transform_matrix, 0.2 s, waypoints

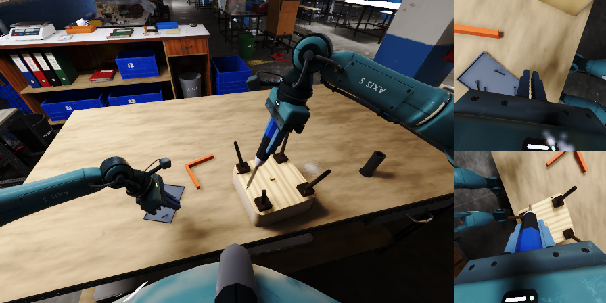R 470 -88 294, -6 23 -97, 98 18 -2, 31. L 419 173 80, 13 -47 -87, -91 -40 8, 6. Base. Head 2 43. Camera 112 3 598, 73 3 -68, 4 -100 0
right matrix: -0.167 0.984 -0.061 0.470 0.957 0.177 0.230 -0.088 0.237 -0.020 -0.971 0.294; gripper: 0.031
left matrix: 0.389 -0.912 0.132 0.419 -0.783 -0.403 -0.474 0.173 0.485 0.081 -0.871 0.080; gripper: 0.006
base: 0.000 0.000 0.000
head: 0.036 0.752

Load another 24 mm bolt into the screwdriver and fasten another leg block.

right matrix: -0.171 0.984 -0.042 0.480 0.971 0.176 0.162 -0.141 0.167 -0.013 -0.986 0.298; gripper: 0.000
left matrix: 0.491 -0.869 0.061 0.418 -0.845 -0.492 -0.210 0.205 0.212 0.052 -0.976 0.057; gripper: 0.008
head: 0.039 0.752
